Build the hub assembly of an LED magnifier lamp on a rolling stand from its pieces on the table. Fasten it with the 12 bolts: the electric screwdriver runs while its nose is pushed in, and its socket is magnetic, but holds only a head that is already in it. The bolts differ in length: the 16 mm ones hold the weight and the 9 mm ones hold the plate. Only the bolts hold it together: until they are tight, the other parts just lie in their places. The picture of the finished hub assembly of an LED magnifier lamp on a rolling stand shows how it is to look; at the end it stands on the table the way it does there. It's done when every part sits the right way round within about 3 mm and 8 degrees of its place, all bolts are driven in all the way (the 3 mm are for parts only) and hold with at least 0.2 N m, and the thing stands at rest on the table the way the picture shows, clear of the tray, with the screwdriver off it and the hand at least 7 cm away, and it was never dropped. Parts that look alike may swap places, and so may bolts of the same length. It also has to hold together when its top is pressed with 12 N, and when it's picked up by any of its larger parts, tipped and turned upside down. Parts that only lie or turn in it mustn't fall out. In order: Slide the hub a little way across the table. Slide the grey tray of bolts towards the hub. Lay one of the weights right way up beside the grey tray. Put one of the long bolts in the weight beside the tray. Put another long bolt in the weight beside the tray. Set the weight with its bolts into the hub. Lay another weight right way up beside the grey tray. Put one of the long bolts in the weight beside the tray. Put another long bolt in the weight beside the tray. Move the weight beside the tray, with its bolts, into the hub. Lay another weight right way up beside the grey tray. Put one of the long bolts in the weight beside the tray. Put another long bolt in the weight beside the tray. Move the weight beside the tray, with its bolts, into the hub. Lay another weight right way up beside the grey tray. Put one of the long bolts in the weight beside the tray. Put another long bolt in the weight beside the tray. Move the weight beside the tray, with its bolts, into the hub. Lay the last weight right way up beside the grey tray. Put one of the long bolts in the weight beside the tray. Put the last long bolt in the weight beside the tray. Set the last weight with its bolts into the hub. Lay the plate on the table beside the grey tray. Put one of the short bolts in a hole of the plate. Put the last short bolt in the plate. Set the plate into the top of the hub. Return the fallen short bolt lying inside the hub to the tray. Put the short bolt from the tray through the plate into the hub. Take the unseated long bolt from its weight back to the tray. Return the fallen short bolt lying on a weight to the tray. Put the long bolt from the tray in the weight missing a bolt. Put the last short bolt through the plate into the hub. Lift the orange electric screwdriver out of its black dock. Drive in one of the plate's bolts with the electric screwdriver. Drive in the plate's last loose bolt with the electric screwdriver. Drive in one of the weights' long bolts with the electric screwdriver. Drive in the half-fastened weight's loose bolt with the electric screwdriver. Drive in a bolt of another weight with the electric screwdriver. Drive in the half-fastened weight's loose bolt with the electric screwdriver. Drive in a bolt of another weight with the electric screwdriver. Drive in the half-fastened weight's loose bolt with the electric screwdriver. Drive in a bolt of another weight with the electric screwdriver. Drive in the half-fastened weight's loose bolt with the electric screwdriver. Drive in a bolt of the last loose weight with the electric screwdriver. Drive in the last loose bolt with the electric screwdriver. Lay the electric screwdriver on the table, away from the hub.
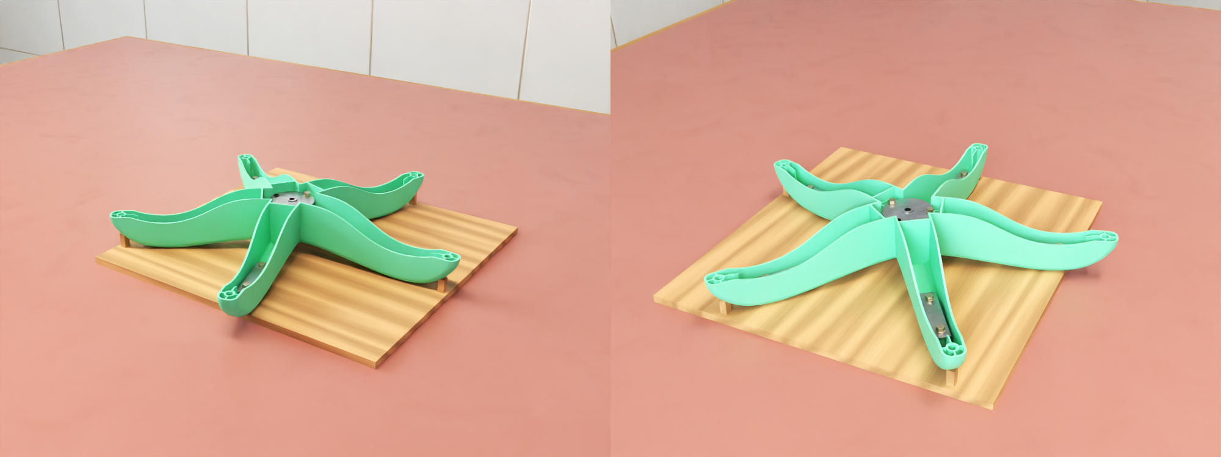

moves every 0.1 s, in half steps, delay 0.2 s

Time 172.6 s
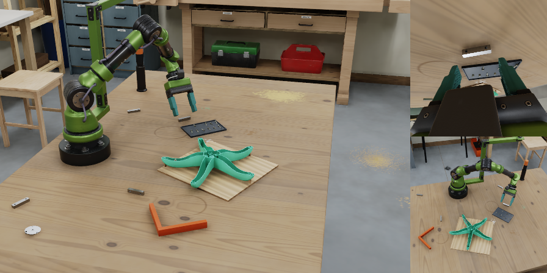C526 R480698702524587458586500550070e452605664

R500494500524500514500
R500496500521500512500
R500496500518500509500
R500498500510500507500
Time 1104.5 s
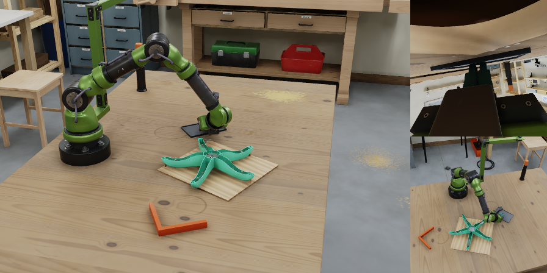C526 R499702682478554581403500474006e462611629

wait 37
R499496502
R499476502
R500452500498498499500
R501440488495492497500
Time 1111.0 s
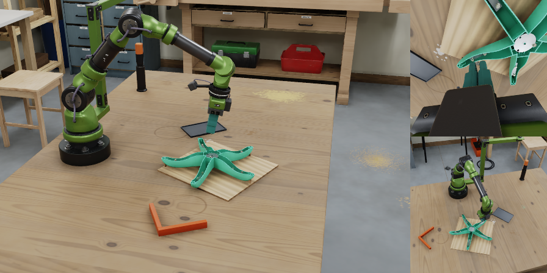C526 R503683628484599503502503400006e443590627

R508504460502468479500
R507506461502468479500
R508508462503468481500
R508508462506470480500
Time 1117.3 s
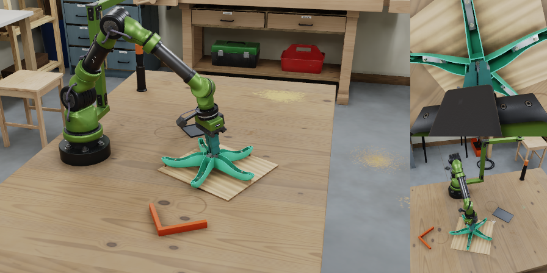C526 R506691608515598510553500415006e435588613

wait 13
R497500501501500503500
hold
R500500500
hold
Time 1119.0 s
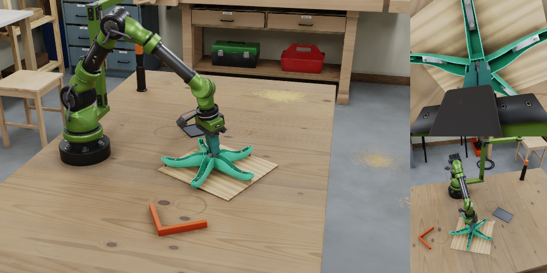C526 R506691608514598510553501415006e435588613

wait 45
R500502500
hold
R500502500
R500502500
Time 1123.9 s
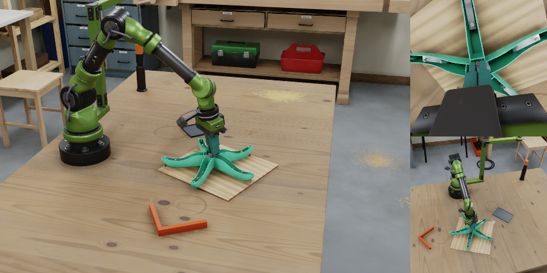C526 R506691608514599510553501415006e435588613

R500502500
R500502500
R500502500
R500502500
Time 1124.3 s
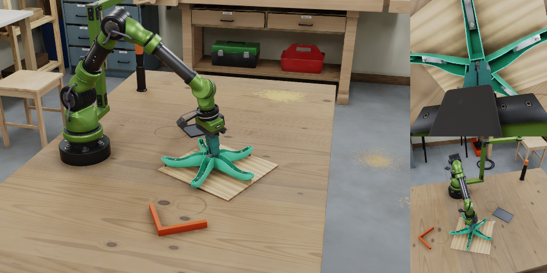C526 R506692608514599510553501415006e436589613

R500502500
R500502500
hold
hold
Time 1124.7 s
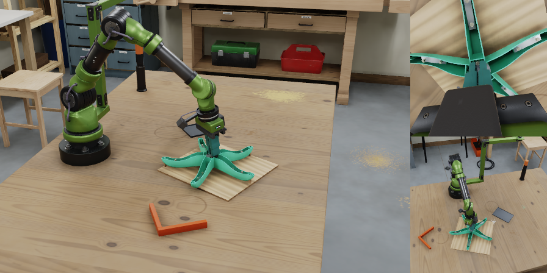C526 R506692608514599510553501415006e436589613

hold
hold
hold
hold
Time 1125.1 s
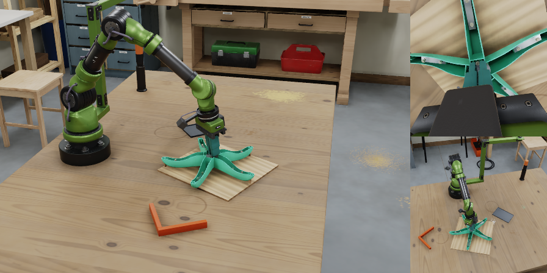C526 R506692608514599510553501415006e436589613

Re504500508
hold
hold
hold
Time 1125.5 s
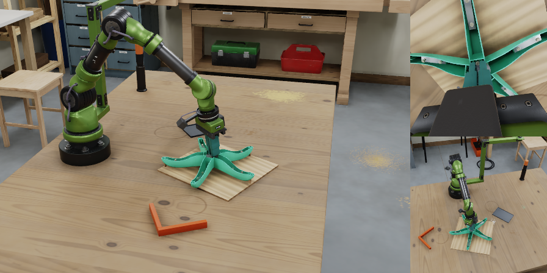C526 R506692608514599510553501415006e436589613

hold
hold
hold
hold
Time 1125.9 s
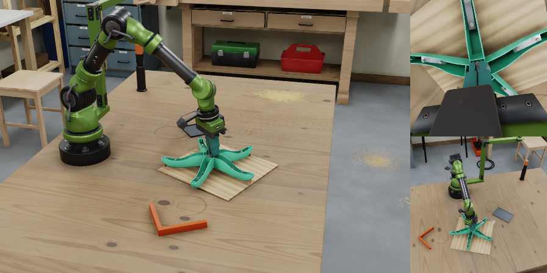C526 R506692608514599510553501415006e436589614

hold
hold
hold
hold
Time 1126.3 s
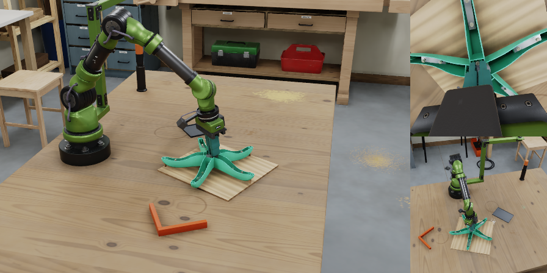C526 R506692608514599510553501415006e436589614

hold
hold
hold
hold
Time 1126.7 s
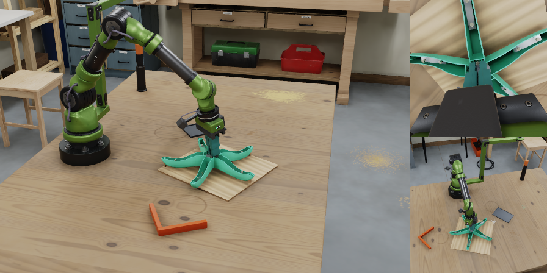C526 R506692608514599510553501415006e436589614

hold
hold
hold
hold
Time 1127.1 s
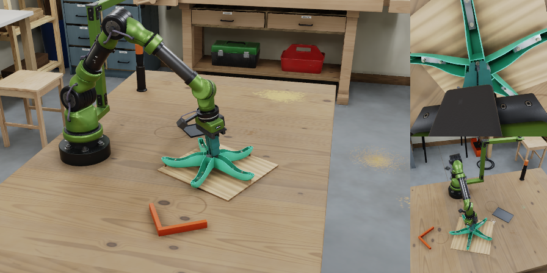C526 R506692608514599510553501415006e436589614

hold
hold
hold
hold
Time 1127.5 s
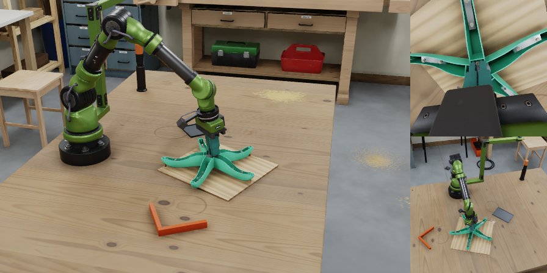C526 R506692608514599510553501415006e436589614

hold
hold
hold
hold
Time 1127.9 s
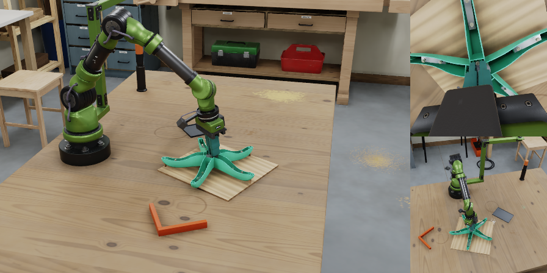C526 R506692608514599510553501415006e436589614

hold
hold
hold
hold
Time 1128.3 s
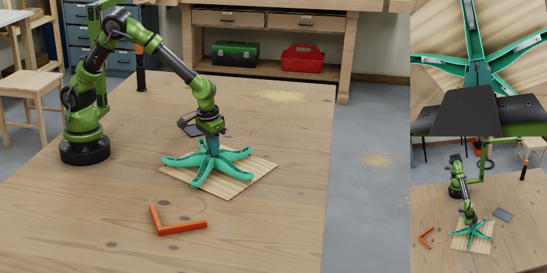C526 R506692608514599510553501415006e436589614

hold
hold
hold
hold
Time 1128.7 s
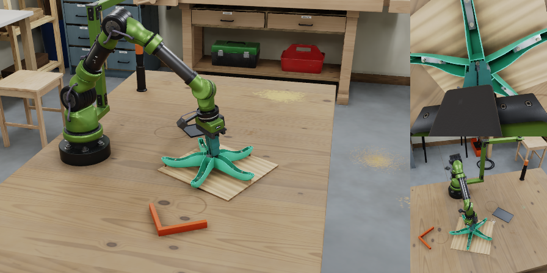C526 R506692608514599510553501415006e436589614

hold
hold
hold
hold
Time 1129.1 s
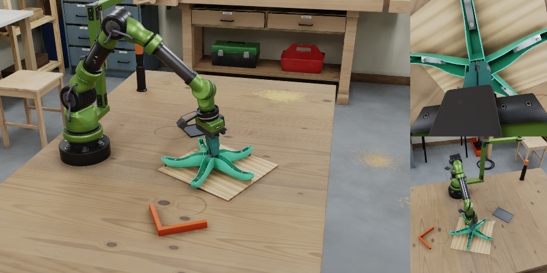C526 R506692608514599510553501415006e436589614

hold
R500502500
hold
hold
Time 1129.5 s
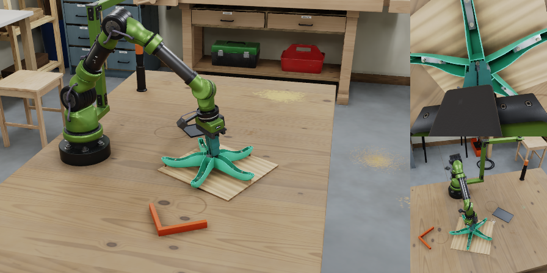C526 R506692608514599510553501415006e436589614

R500502500499500502514
R500502500499500502506
hold
hold
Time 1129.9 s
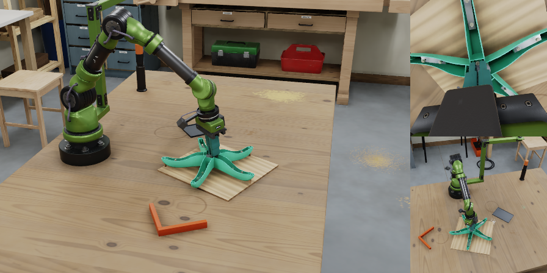C526 R505692609513599509553501415009e436589614

hold
hold
hold
hold
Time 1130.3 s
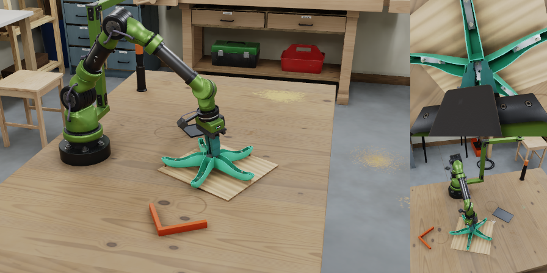C526 R506692608513599509553501415012e436589614

hold
hold
hold
hold
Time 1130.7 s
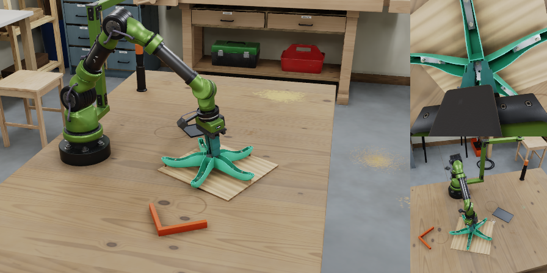C526 R506692608513599509553501415012e436589614

hold
hold
hold
hold
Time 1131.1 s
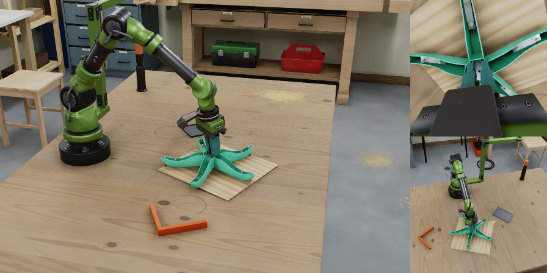C526 R506692608513599509553501415012e436589614

hold
hold
hold
R499500502
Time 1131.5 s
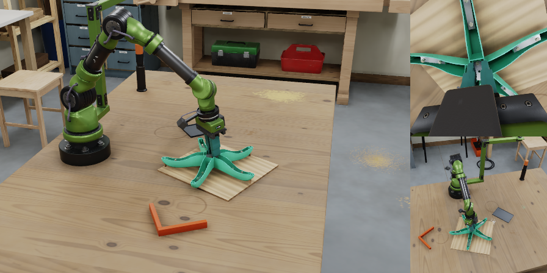C526 R506692608513599509553501415012e436589614

R499490502
R501478503501500503540
R508472503496498507540
R513472506491498513540
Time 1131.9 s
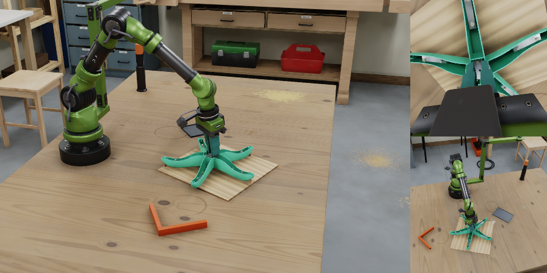C526 R505691608513599509553501415012e436588614

R513472509487500520540
R515472510484500523540
R514476507487500520540
R511482505491500513500
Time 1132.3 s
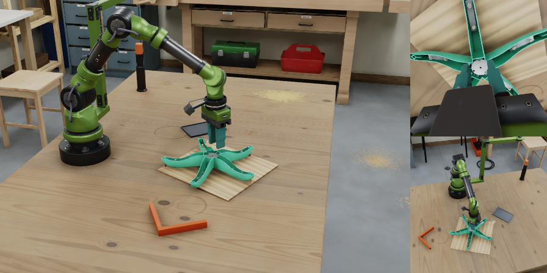C526 R508685610501600502554501416039e439589618

R505492503496500507500
hold
hold
hold
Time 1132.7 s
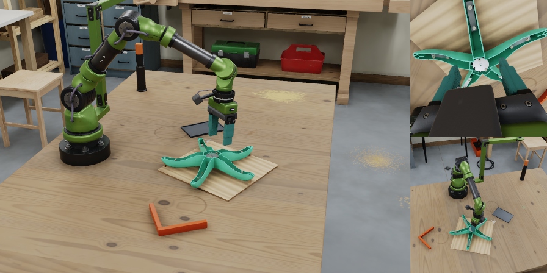C526 R510682611493600496553501415071e444592621

hold
hold
R500498500
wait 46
R501500506
R496496528502494497500
R489492555506486492500
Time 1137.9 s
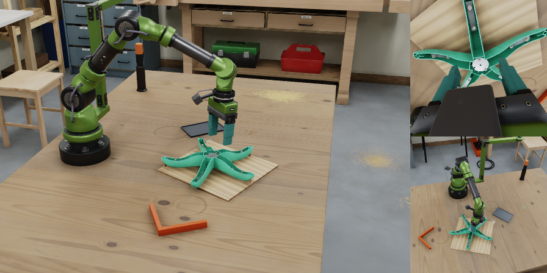C526 R510681611493600496553501416071e443592621

R484488578509480487500
R478484591513476484500
R470482598514474486500
R468482599514474486500
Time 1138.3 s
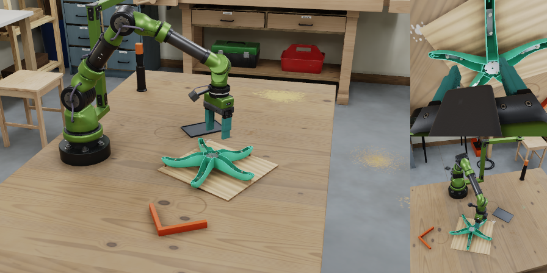C526 R508680622499600499561500421071e439588624

R466482598516474487500
R464482596516474487500
R462482597518474488500
R458482595519472489500
